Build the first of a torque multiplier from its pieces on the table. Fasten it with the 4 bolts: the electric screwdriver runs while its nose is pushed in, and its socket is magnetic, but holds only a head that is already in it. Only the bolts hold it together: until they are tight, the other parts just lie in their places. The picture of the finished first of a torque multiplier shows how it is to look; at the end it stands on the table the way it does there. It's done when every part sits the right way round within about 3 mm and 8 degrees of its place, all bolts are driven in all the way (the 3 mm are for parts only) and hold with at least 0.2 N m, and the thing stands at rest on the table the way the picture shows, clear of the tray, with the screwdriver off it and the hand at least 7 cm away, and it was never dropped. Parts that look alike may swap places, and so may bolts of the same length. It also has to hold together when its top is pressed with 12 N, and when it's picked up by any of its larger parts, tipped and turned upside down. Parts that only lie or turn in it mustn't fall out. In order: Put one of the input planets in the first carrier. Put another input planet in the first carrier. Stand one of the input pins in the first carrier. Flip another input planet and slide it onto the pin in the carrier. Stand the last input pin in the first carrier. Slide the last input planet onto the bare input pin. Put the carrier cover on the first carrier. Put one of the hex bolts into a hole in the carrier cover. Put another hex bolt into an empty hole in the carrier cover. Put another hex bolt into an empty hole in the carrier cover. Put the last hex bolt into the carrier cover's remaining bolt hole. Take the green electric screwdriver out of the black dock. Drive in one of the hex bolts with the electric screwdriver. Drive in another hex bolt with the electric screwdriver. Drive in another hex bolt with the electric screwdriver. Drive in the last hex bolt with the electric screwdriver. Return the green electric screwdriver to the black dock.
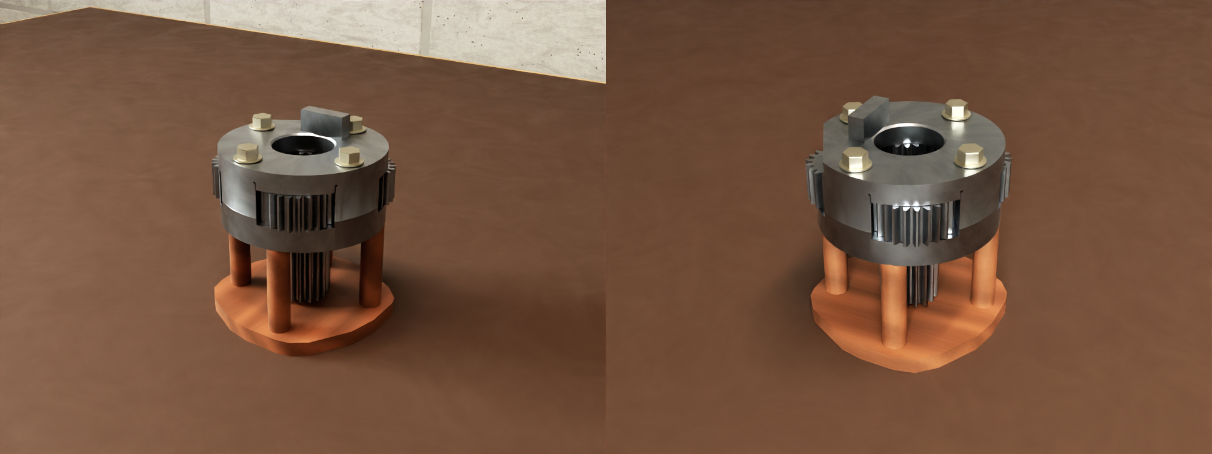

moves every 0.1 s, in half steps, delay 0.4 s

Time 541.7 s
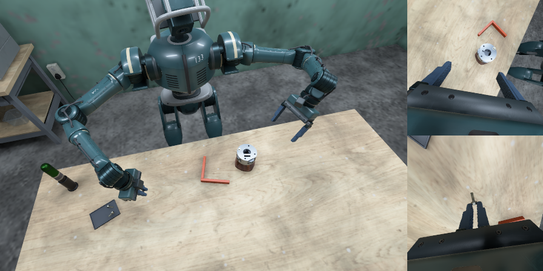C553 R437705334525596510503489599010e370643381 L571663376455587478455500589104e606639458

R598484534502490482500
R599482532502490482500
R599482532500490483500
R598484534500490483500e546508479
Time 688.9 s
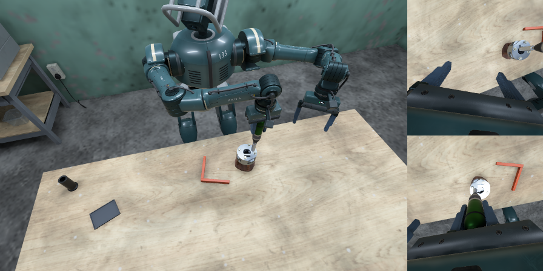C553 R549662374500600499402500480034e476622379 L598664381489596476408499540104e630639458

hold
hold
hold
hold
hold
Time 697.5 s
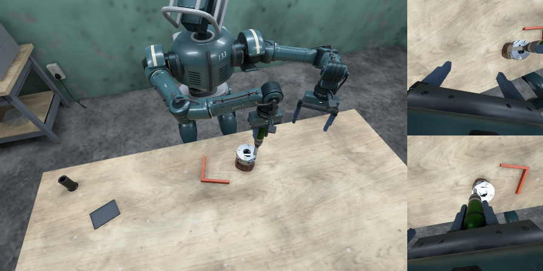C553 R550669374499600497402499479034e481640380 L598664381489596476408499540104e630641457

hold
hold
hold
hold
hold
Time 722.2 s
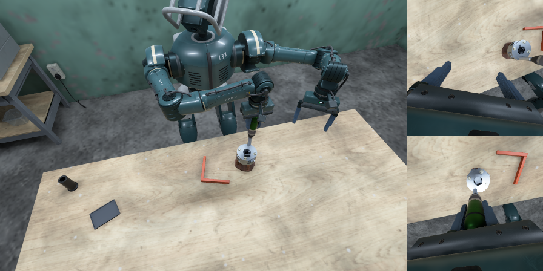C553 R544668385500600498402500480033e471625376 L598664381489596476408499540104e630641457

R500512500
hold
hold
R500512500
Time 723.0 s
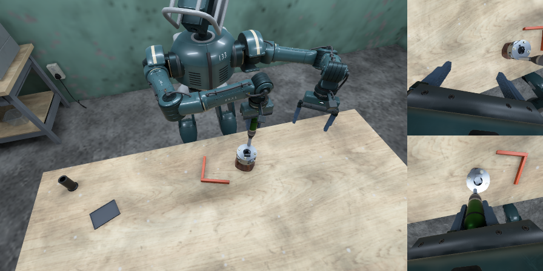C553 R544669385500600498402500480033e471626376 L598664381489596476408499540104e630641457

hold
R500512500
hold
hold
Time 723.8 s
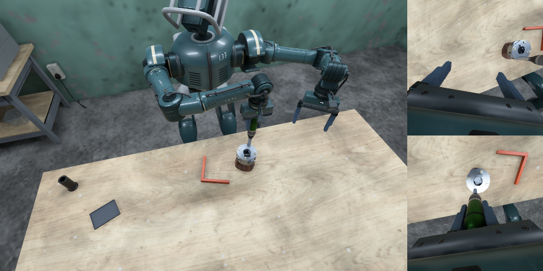C553 R544669385500600498402500480033e471626376 L598664381489596476408499540104e630641457

hold
hold
hold
hold
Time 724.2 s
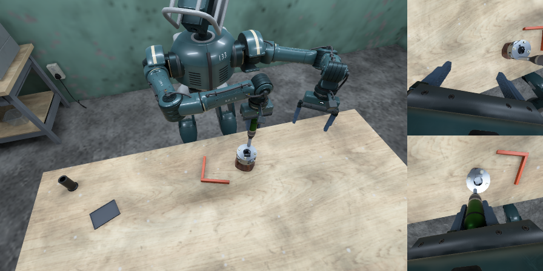C553 R544669385500600498402500479033e471626376 L598664381489596476408499540104e630641457

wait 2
Re527624508
Le500500500
hold
R499512498502500499500
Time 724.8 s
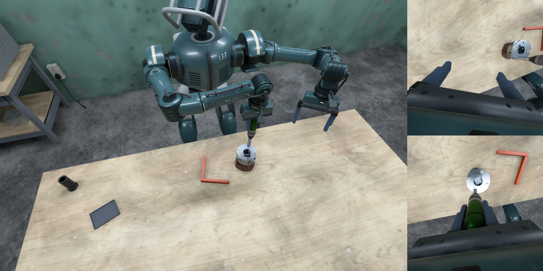C553 R544669385500600498402500480034e471626376 L598664381489596476408499540104e630641457

hold
hold
hold
hold
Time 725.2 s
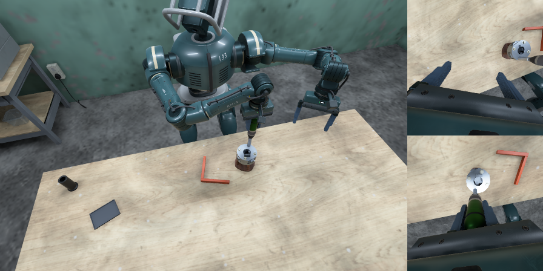C553 R544669385501600498402500479034e474640377 L598664381489596476408499540104e630641457

hold
hold
hold
hold
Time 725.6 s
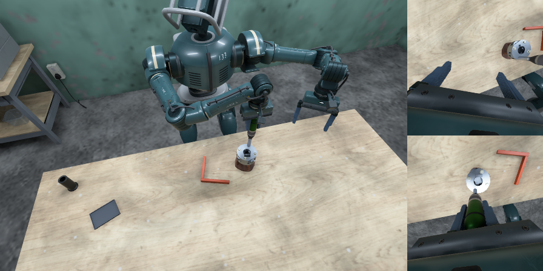C553 R544669385501600499402500479034e475640377 L598664381489596476408499540104e630641457

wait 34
R500510500
R500498500
R497484499e494474496
R490470497e484456493
R474456493e472448490
R442468485e441446481
R416488473e405450473
R401498469e389450480 Le500500500
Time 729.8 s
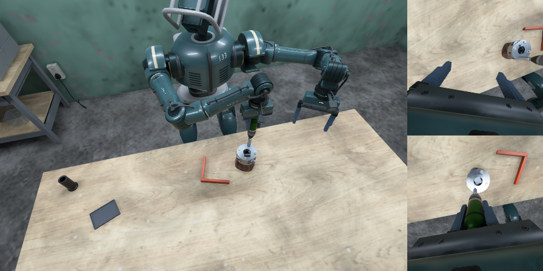C553 R544668384501600499402501479034e473636376 L598664381489596476408499540104e630641457

R397500470e386452490
R397498470
R397496470e395496501
R397500470
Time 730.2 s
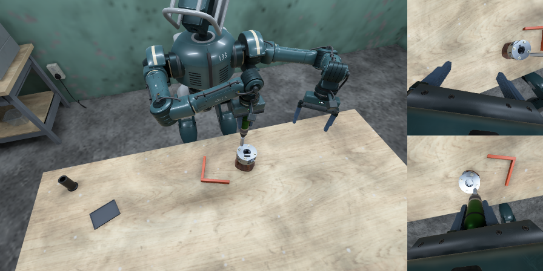C553 R530662380501600499402501479034e454624372 L598664381489596476408499540104e630640457

R397498470
R397498470
R400498471
R402498470e411508531
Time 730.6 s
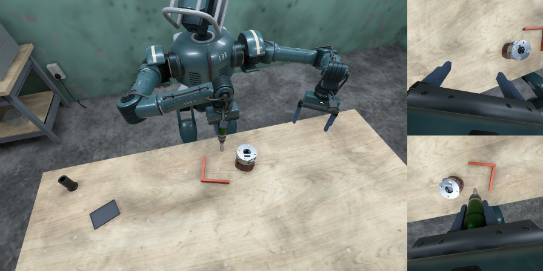C553 R507663374501600499402501479033e430622372 L598664381489596476408499540104e630641457

R402500470
R400500471
R400500471
R399498474
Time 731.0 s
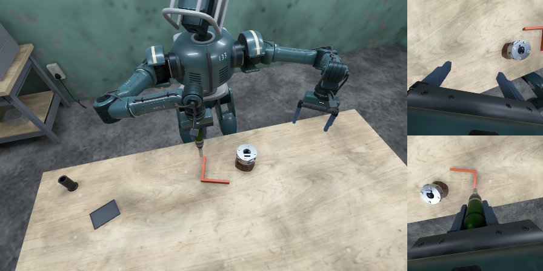C553 R484663367501600499402501479033e409625377 L598664381489596476408499540104e630640457

R400500476
R399500478
R397498481
R398498483
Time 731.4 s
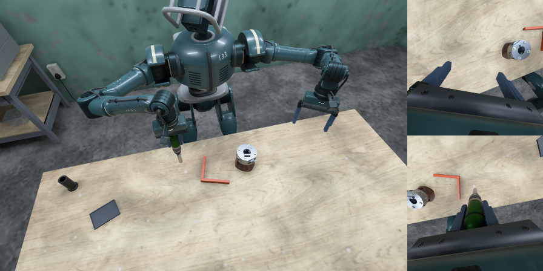C553 R462663361501600499402501479033e392629388 L598664381489596476408499540104e630640457

R398500483
R398500487
R397498490
R397498492
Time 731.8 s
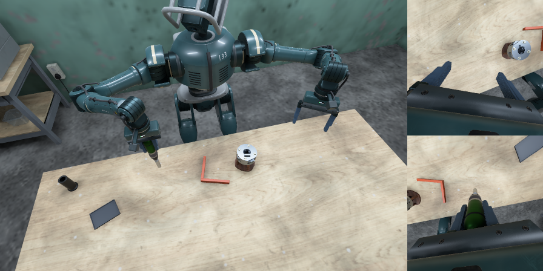C553 R439663356501600499402501479033e380632400 L598664381489596476408499540104e630640457

R397500492
R396500492
R396500492
R396500494
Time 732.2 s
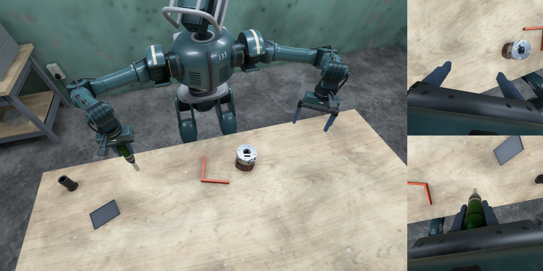C553 R416664353501600499402501479033e373633411 L598664381489596476408499540104e630640457

R396498494
R396498494
R396498494
R398498494
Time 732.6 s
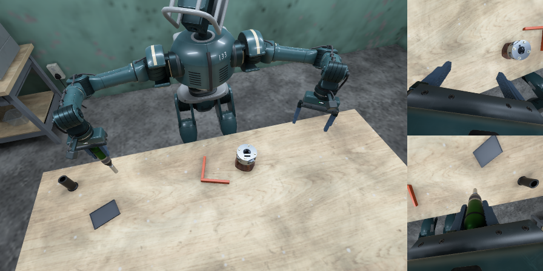C553 R392664351501600499402501479033e369634419 L598664381489596476408499540104e630640457

R398500494
R398500494
R397500492
R404498491e517486461
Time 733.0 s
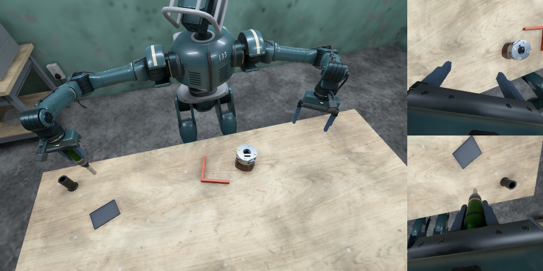C553 R369664350501600499402501479033e368634421 L598664381489596476408499540104e630640457

R416498491 Le499506496
R444504495
R473510496
R490506496
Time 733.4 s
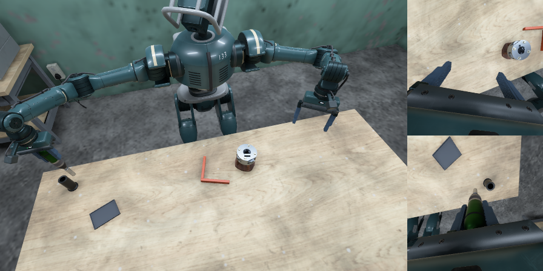C553 R346665349501600499402501479033e371633415 L598664381489596476408499540104e630639457

hold
R502498499
hold
hold
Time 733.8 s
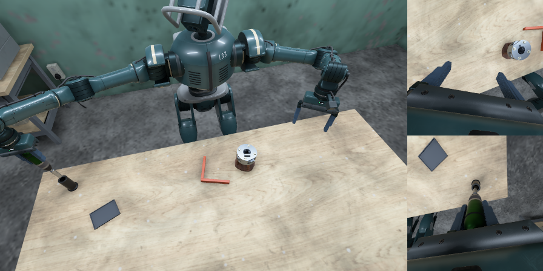C553 R335667349500600499402500479033e374632410 L598664381489596476408499540104e629641457

hold
hold
hold
hold
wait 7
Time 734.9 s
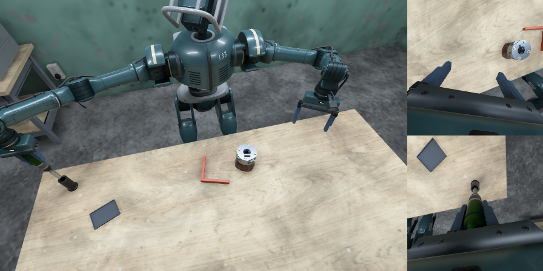C553 R335667348500600499402500479033e374632410 L598664381489596476408499540104e629641457

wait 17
R500498500
R500508500
R502520499
R500532500
R500540500
R501546502
R501550502
R501550502
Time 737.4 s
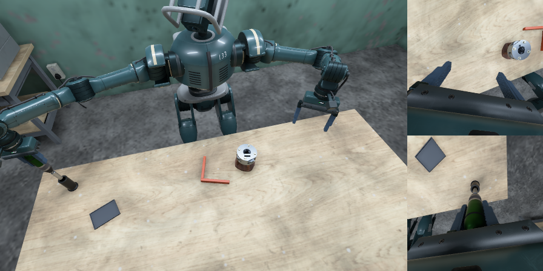C553 R335672348500600499402500479033e373634411 L598664381489596476408499540104e629641457

R501546502
R500536500
R500526500
R503512501
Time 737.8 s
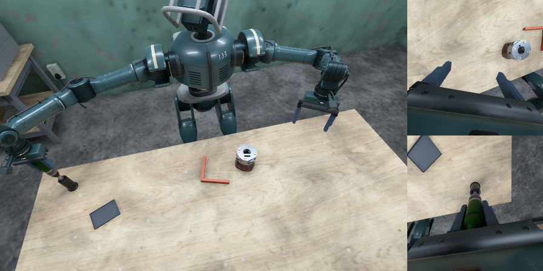C553 R335684348500600499402500479033e371637414 L598664381489596476408499540104e629641457

R501502502
hold
hold
hold
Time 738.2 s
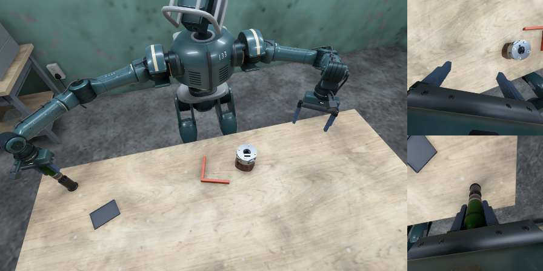C553 R335690348500600499402500479033e371638415 L598664381489596476408499540104e629641457

R500498500
R500502500
R500506500
R500508500502500499500
R500508500
R501506502
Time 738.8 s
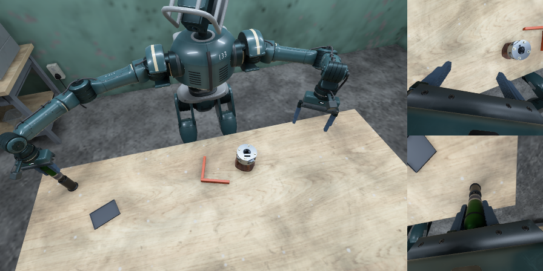C553 R335690348500600499402500479033e371638414 L598664381489596476408499540104e629641457

R501504502
R501498502
hold
hold
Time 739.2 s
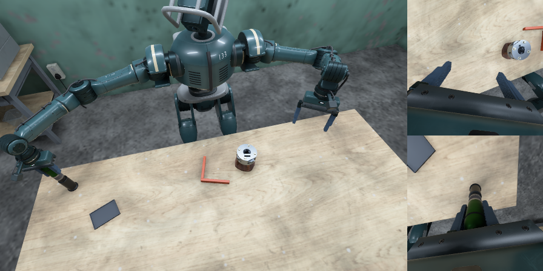C553 R335692348500600499402500479033e371638414 L598664381489596476408499540104e629641457

hold
hold
hold
R501500502500500500522
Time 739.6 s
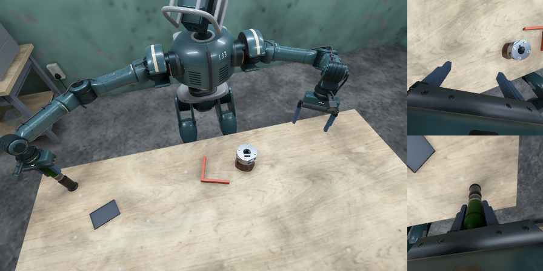C553 R335692348500600499402500479033e371638414 L598664381489596476408499540104e629641457

hold
R500498500
hold
hold
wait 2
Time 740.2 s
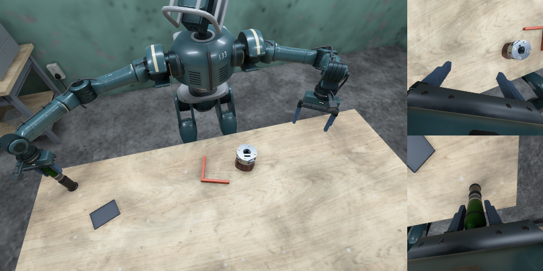C553 R335692349500600499402500479051e371638414 L598664381489596476408499540104e629641457

hold
R499496498
R499486498
R500472500
R500454500
R500440500
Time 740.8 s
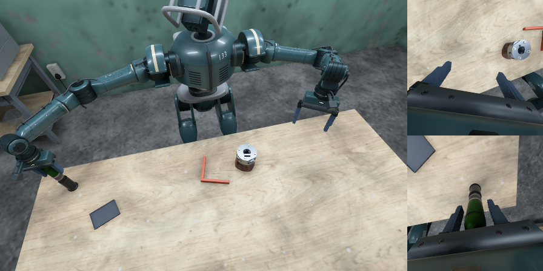C553 R335691348500600499402500479055e371638414 L598664381489596476408499540104e629641457

R502432499
R502434499
R499438498
R499450498
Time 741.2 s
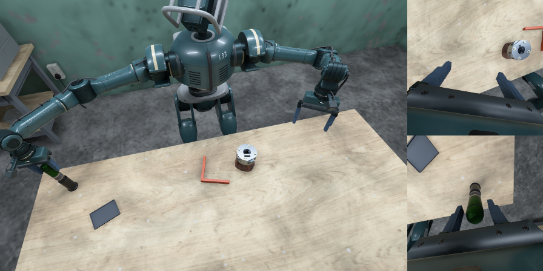C553 R335682348500600499402500479055e372636413 L598664381489596476408499540104e629641457

R500466500
R500482500
hold
hold
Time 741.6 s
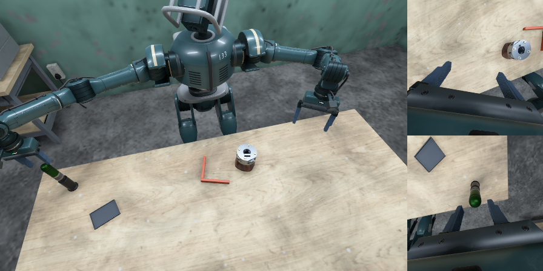C553 R335668348501600499402500479055e374633409 L598664381489596476408499540104e629641457

hold
hold
hold
hold
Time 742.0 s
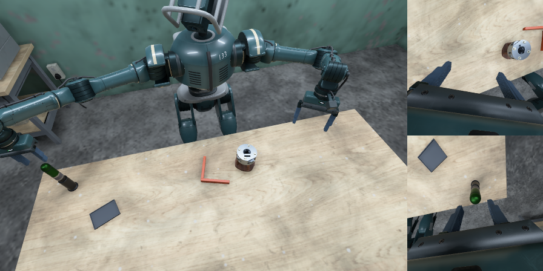C553 R335666348500600499402500479055e374632408 L598664381489596476408499540104e629641457

hold
hold
hold
hold
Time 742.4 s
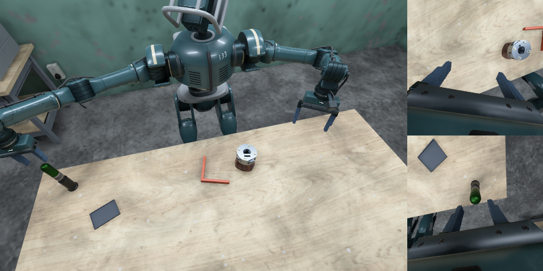C553 R335666348500600499402500479055e374632408 L598664381489596476408499540104e629641457

hold
hold
hold
hold
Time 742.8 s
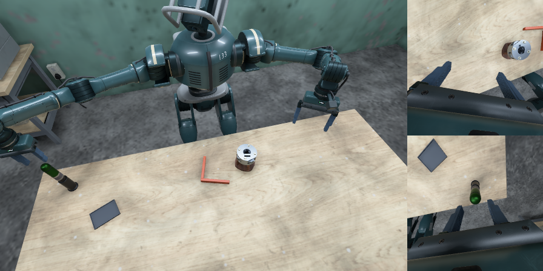C553 R335666348500600499402500479055e374632408 L598664381489596476408499540104e629641457

done
